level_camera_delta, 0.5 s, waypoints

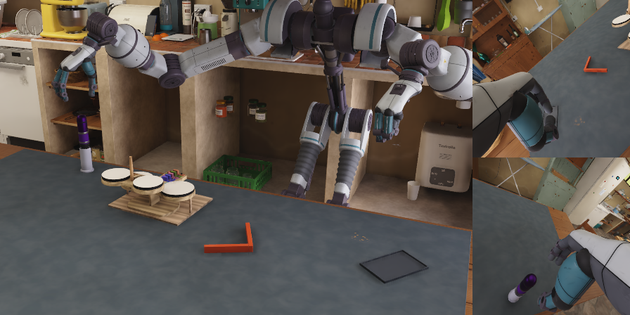R -553 502 1881, 0 100 0, -83 0 -55, 76, tips 21 10 153, 34 106 155, 10 106 154. L 414 511 1423, 0 100 0, 62 0 79, 0, tips 24 -44 134, 27 -72 135, 9 -54 93. Base. Camera 1547, 0 37 93, 100 0 0

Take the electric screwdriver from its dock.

R506525479500495500501t500500500i500500500m500500500 L500500500500500500500t500500499i500501500m500500500 B500500500
